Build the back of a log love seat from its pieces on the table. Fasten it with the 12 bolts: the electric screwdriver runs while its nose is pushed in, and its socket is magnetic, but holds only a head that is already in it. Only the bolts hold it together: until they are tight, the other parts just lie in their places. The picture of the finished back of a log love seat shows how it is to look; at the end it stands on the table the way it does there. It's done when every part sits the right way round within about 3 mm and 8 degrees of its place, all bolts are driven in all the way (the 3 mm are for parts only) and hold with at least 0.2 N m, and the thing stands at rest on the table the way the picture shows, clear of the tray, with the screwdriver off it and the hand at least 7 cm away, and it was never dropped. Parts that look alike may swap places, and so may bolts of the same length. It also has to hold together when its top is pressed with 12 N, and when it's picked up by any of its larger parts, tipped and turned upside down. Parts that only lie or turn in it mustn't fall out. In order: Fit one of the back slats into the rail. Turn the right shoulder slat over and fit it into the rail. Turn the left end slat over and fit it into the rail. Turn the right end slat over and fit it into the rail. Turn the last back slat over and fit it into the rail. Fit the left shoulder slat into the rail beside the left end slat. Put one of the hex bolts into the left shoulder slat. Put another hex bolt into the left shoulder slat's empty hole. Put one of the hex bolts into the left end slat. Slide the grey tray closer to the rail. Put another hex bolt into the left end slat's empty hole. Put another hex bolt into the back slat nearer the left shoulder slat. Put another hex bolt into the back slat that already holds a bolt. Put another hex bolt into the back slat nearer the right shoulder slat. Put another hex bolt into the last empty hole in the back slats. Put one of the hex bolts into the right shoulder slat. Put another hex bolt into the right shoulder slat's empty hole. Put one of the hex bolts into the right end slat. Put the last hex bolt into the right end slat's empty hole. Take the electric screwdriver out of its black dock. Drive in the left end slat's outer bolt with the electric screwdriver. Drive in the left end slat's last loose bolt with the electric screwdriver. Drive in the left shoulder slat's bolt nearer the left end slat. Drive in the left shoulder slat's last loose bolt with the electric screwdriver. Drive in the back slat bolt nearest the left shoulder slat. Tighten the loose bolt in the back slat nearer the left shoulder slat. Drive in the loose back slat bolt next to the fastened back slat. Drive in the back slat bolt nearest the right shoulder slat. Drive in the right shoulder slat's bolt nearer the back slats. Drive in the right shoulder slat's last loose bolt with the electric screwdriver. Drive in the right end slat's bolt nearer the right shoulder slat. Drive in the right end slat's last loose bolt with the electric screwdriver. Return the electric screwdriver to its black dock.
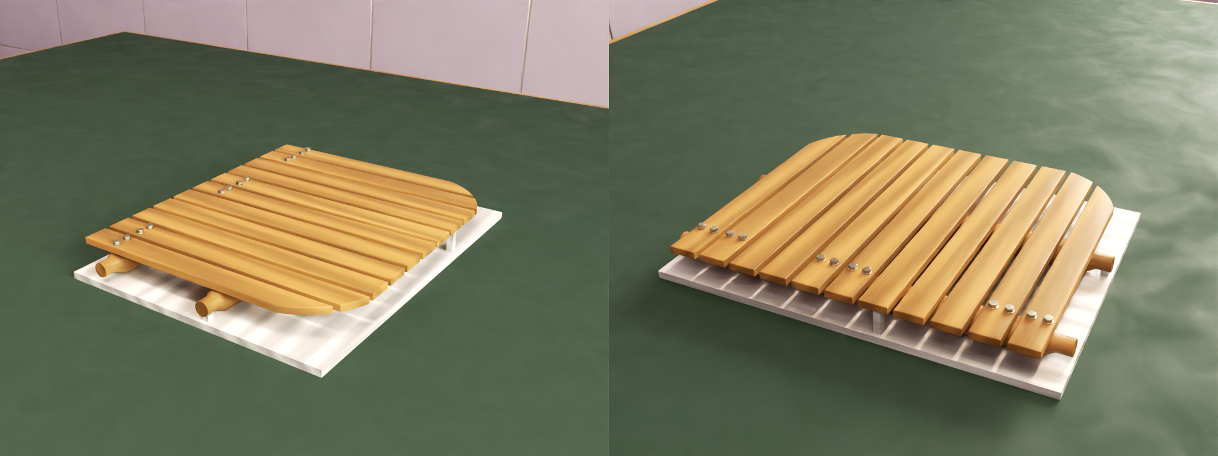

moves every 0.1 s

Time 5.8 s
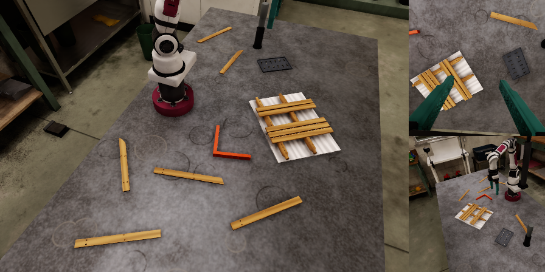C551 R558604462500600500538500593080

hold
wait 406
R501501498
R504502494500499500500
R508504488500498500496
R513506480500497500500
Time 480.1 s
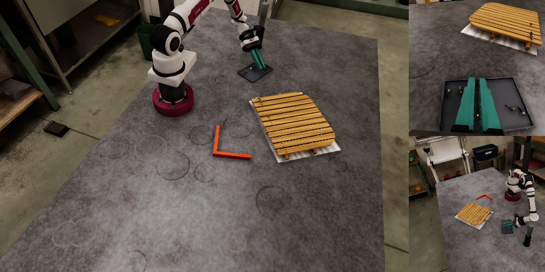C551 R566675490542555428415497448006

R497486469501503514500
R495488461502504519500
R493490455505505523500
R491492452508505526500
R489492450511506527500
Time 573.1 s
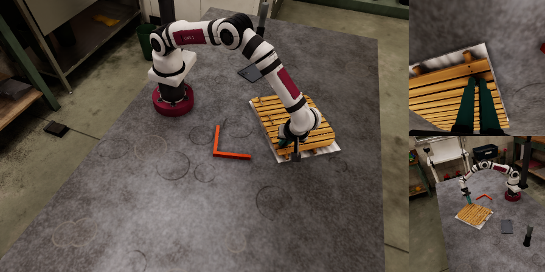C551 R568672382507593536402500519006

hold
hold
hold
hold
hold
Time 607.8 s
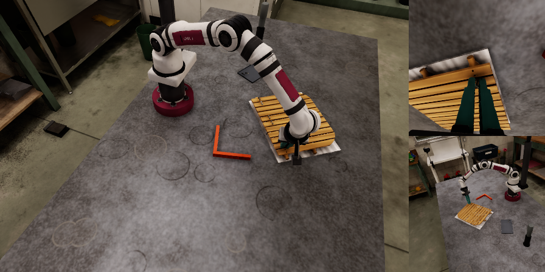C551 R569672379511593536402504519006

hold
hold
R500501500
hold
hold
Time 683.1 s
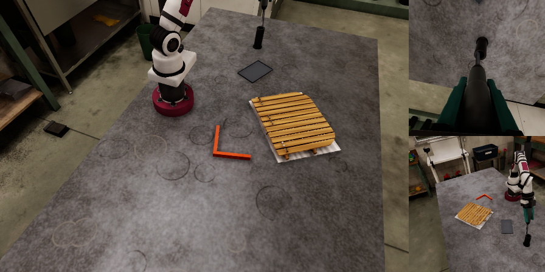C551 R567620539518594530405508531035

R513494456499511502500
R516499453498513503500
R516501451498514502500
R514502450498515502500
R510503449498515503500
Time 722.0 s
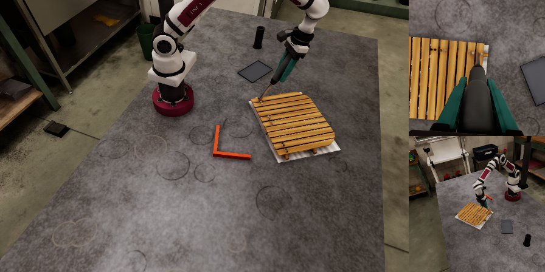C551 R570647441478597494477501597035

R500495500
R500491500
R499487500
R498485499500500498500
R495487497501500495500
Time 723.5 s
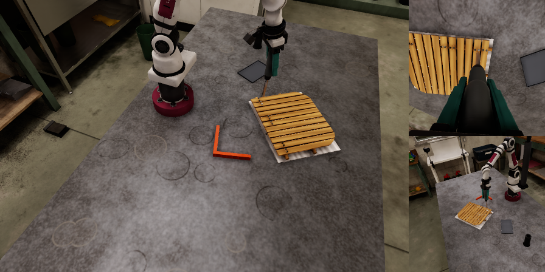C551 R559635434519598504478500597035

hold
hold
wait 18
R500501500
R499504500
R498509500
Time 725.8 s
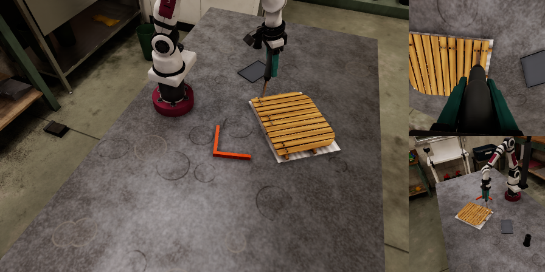C551 R559636434519598504477500597035

R499513500
R499511501
R499508501
R500505501
R500503501
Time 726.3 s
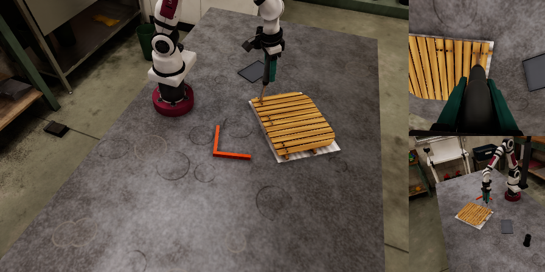C551 R559641435519598504478500597035

R500502500
R500502500
R500501499
R500501499
hold
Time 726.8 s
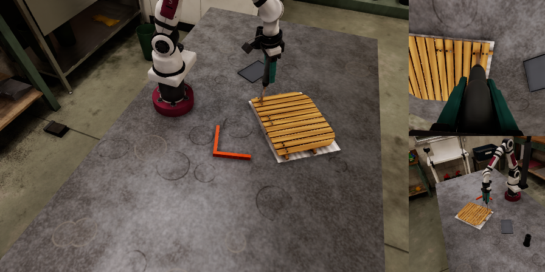C551 R559643435519598504478500597035

R500501500500500500500
R500502499
hold
R500502500
R500503501
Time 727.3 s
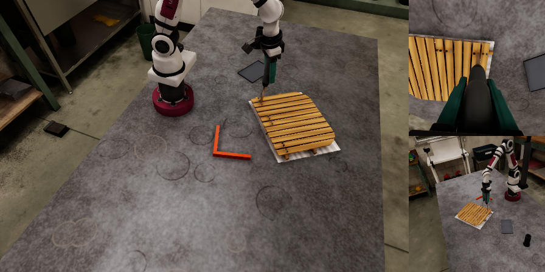C551 R559643435519598504478500597035

R500504500
hold
R500503500
hold
R500503500
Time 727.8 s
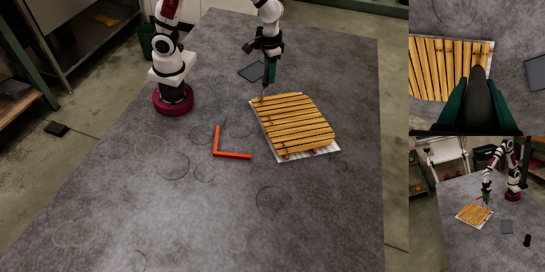C551 R559643435519598504478500597035

hold
R500504500
hold
hold
hold
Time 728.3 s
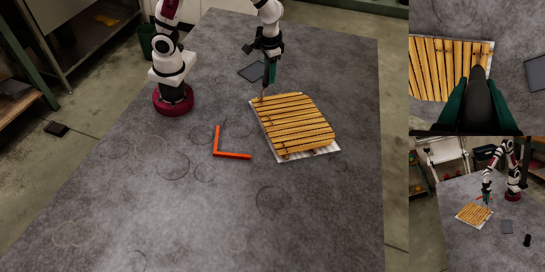C551 R559644435519598504478500597035

hold
hold
hold
hold
R499503500
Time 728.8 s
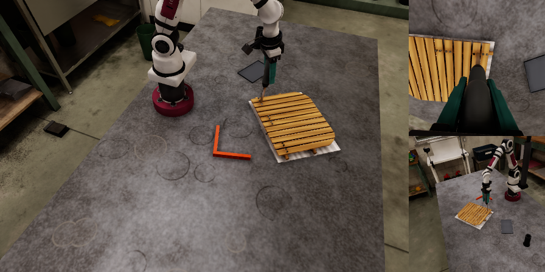C551 R559644435519598504478500597035

R499504500
hold
hold
hold
R500504500
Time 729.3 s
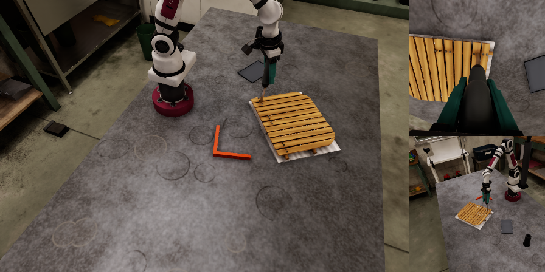C551 R559644435519598504478500597035

hold
R499504500
hold
hold
R500504500
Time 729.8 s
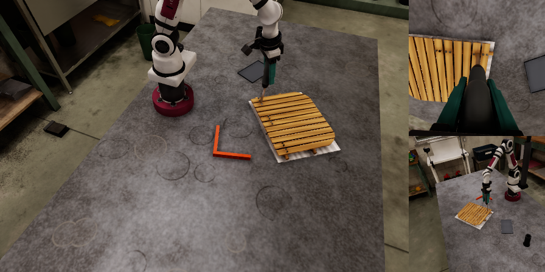C551 R559644435519598504478500597035

hold
hold
hold
hold
R500504500
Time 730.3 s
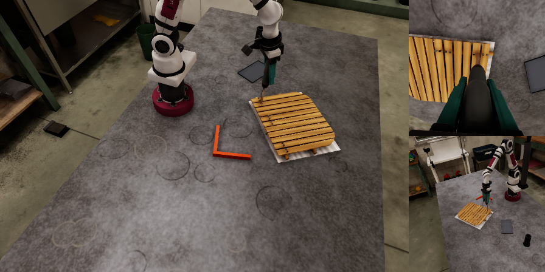C551 R559644435519598504478500597035

hold
hold
hold
R500504500
hold
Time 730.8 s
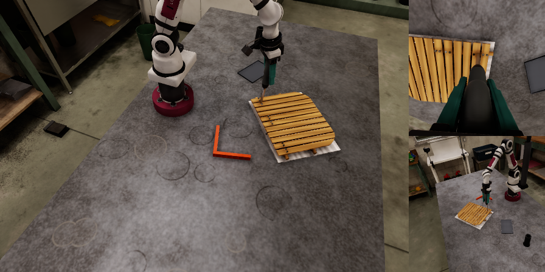C551 R559645435519598504478500597035

hold
R499504500
hold
hold
hold
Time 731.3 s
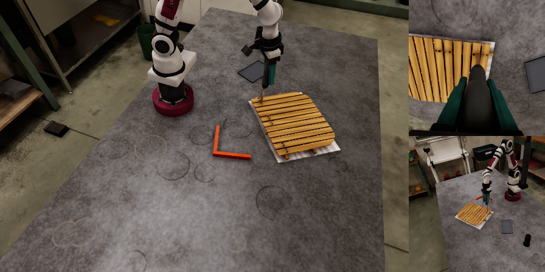C551 R559645435519598504477500597035

hold
hold
hold
hold
hold
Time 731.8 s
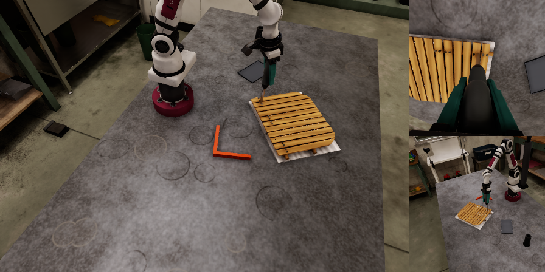C551 R559645435519598504478500597035

hold
hold
hold
hold
R501503500
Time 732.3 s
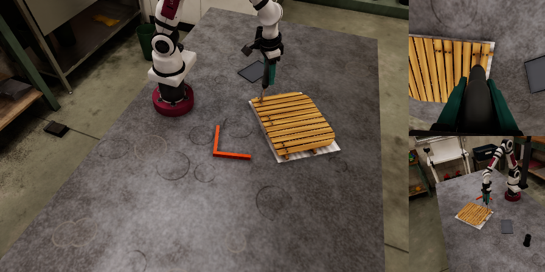C551 R559645435519598504478500597035

R502501501499500502500
R505500501499500503500
R506500501499500503500
R507501501499500504500
R508502502499500504500
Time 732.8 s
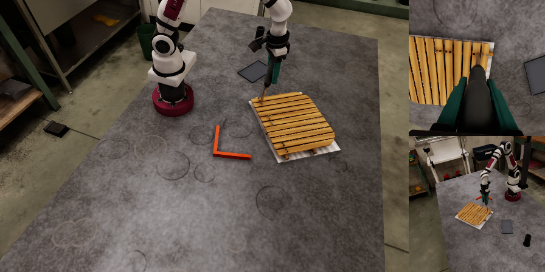C551 R562644435510599502478500597035

R508502502499500504500
R508503502499500504500
R508503502499500504500
R508503503499500504500
R508503503499500503500
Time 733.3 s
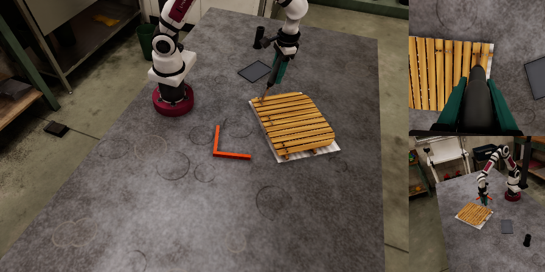C551 R565645436497600499477501597035

R507503503500500503500
R508503502500500504500
R508504502500500504500
R507504502500500503500
R507504502500500503500
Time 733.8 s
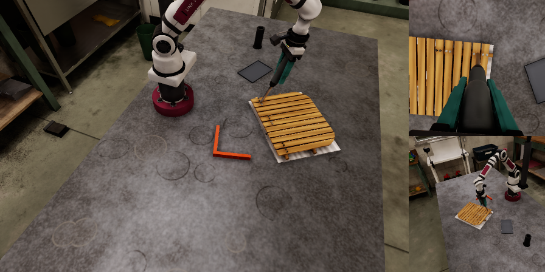C551 R569646437486599496477501597035

R507503502500501503500
R506503502500501503500
R505503502500500503500
R504503501500500502500
R502501500500500501500
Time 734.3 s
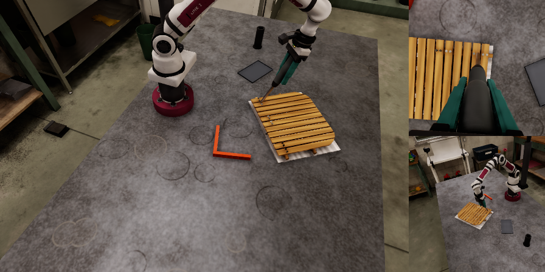C551 R571647438478597494477501597035

R501498500
R500495500
R500491500
R499487500
R498484500501500499500
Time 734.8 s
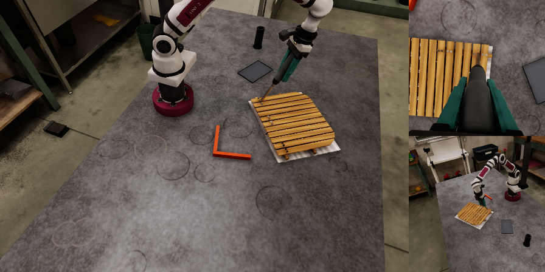C551 R571643438479598495477500597035

R496487498501500496500
R493491496502500492500
R489492495503500489500
R486491494503500486500
R484490493503500485500
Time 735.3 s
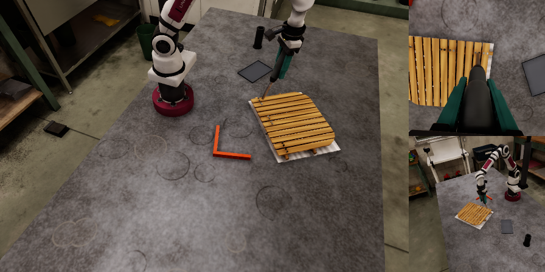C551 R565638435500600499477501597035

R484490492504500485500
R486491493504500487500
R489492495502500490500
R494495497501500494500
hold
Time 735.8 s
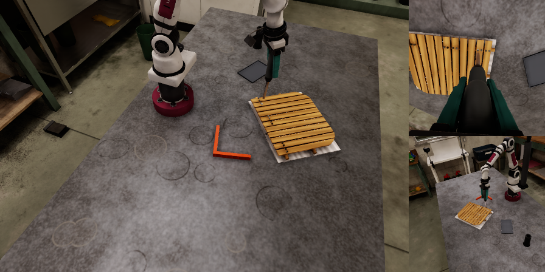C551 R560635432519598504478500597035

hold
R500499500
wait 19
R500500500
R500503500
R500507500
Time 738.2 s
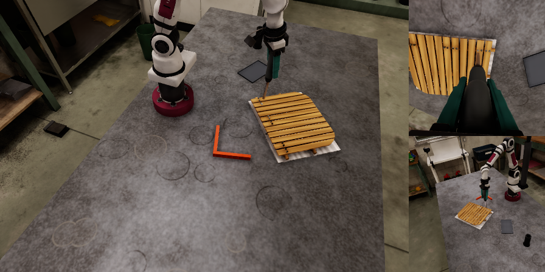C551 R560635432519598504478500597035

R500510500
R500511500
R499510500
R499506500
R499503499
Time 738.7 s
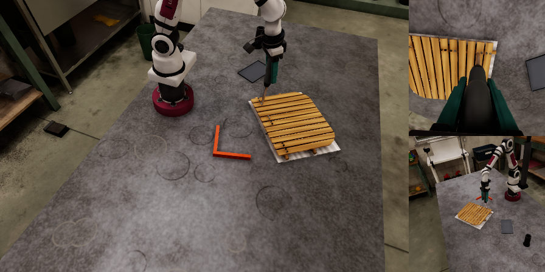C551 R560641432519598504478500597035

R499502499
R500502499
R500502500
R499502500
hold
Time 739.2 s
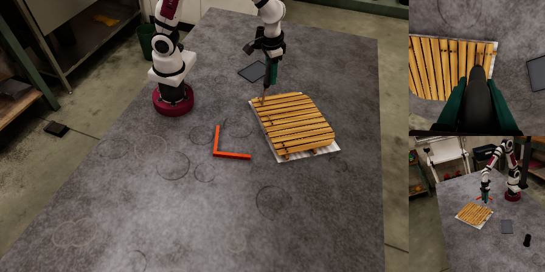C551 R560642432519598504478500597035

R499502500
hold
R500503500
R500503500
R500504500
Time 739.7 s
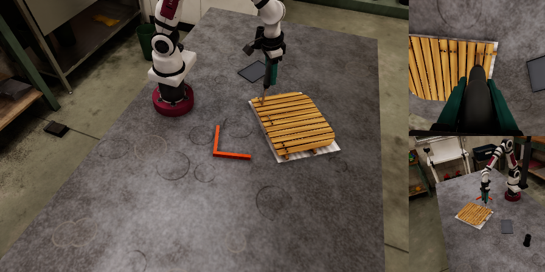C551 R560642432519598504478500597035

hold
R500504500
hold
hold
R499503500
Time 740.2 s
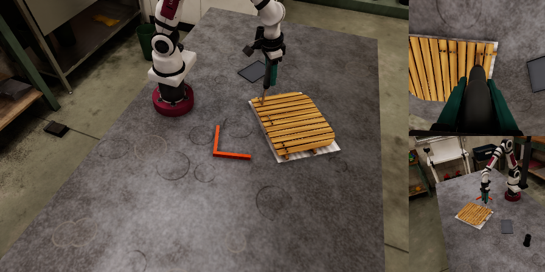C551 R560643432519598504478500597035

hold
R499503499
R500504499
hold
hold
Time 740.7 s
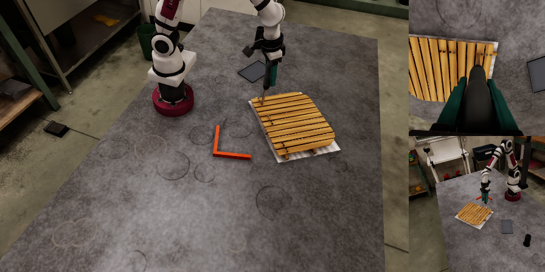C551 R560644432519598505478500597035

hold
hold
hold
hold
hold
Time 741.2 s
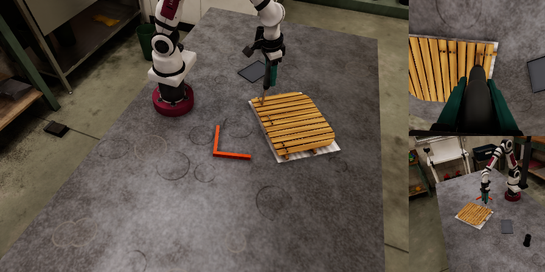C551 R560644432519598505478500597035

hold
hold
hold
R500503500
hold
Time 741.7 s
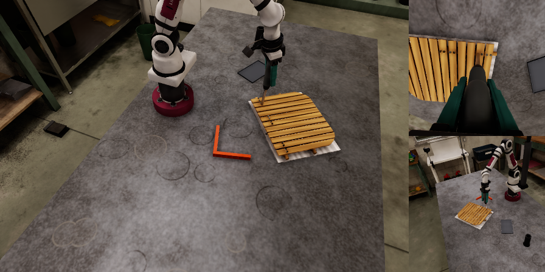C551 R560644432519598504478500597035

hold
hold
hold
R500503500
hold
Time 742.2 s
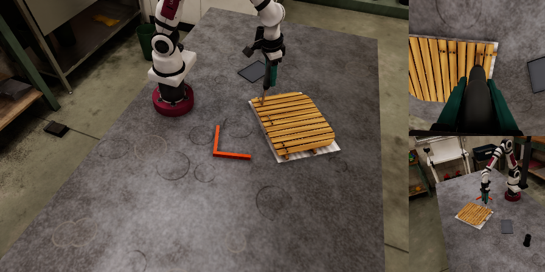C551 R560644432519598504478500597035

R500503500
R499503500
hold
R500503500
R500504500
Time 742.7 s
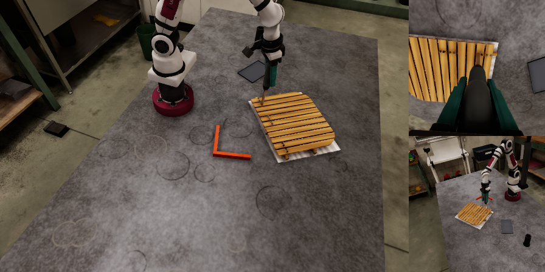C551 R560644432519598504478500597035

hold
hold
hold
hold
R499503500
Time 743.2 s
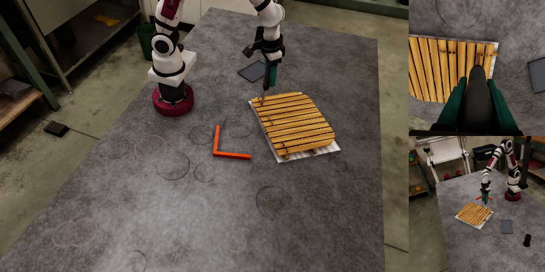C551 R560645432519598504478500597035

R499504500
hold
hold
hold
R500504500
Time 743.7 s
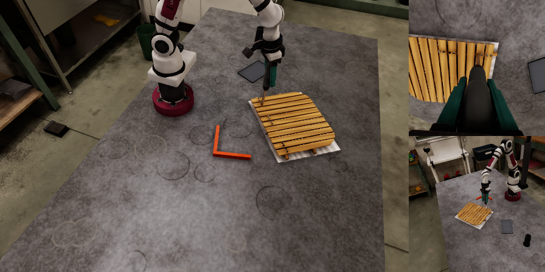C551 R560645432519598504478500597035

hold
hold
hold
hold
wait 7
R501502500
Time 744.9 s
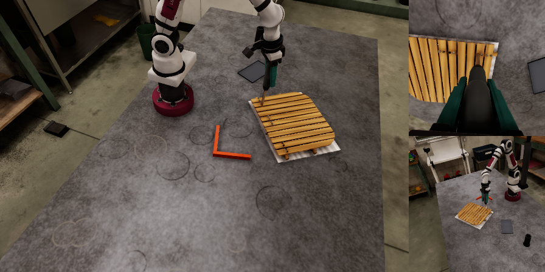C551 R560645432519598504478500597035

R502500501499500502500
R505500502499500503500
R507500502499500504500
R508501502499500504500
R508501502499500504500
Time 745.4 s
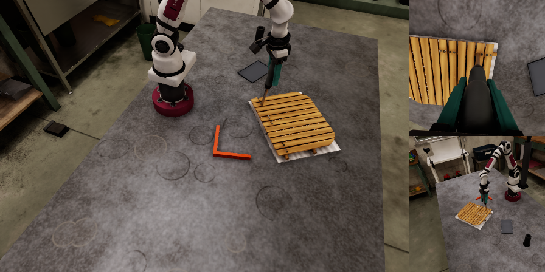C551 R562644432511599502477501597035

R508501502499500504500
R508501502499500503500
R508501502500500503500
R508502502500500504500
R508502502499501504500
